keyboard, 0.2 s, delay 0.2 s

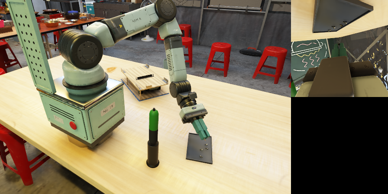R 219 505 558, 32 44 -84, 94 -1 35, 6. Camera 579, 0 51 86, 100 1 0

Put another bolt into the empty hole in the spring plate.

> a11 r14 w41 i5 e1 j2 x6
